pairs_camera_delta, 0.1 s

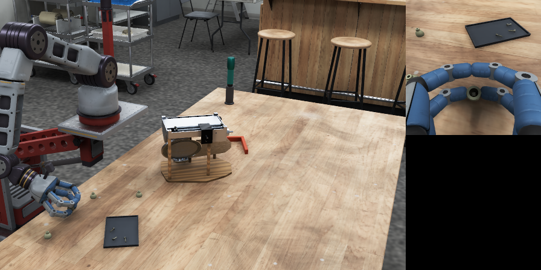R -383 217 1475, 86 51 6, -16 39 -91, 0, tips 18 -8 130, 18 4 131, -18 16 130, -18 -16 130. Base. Camera 825, 2 -92 -40

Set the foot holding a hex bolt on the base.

position x=+0 y=-9 z=-4 grip=+1 thumb thumb_x=+0 thumb_y=+3 thumb_z=-2 index index_x=+0 index_y=-4 index_z=-3 middle middle_x=+0 middle_y=-4 middle_z=-1 ring ring_x=+0 ring_y=+5 ring_z=-2 | base forward=+0 left=+0 turn_left=+0.0
